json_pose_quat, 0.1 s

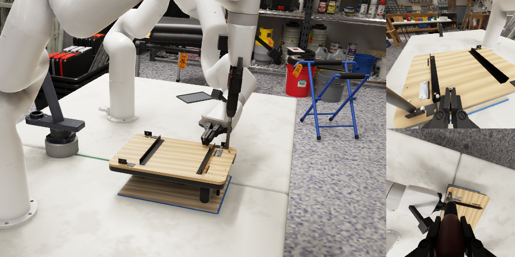R 526 19 298, -2 -4 -100, 26 -96 4, 34. L 464 27 121, -24 -89 -39, -96 27 -2, 2. Camera 670 -1010 610, -22 89 -40, 96 26 5
{"right": {"position": [0.526, 0.019, 0.298], "rotation": [0.020, 0.991, 0.131, -0.014], "gripper": 0.034}, "left": {"position": [0.464, 0.027, 0.121], "rotation": [0.434, 0.501, -0.668, 0.338], "gripper": 0.002}}

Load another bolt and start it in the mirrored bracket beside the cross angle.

{"right": {"position": [0.528, 0.021, 0.312], "rotation": [0.012, 0.991, 0.131, -0.007], "gripper": 0.000}, "left": {"position": [0.462, 0.029, 0.111], "rotation": [0.431, 0.508, -0.669, 0.331], "gripper": 0.000}}
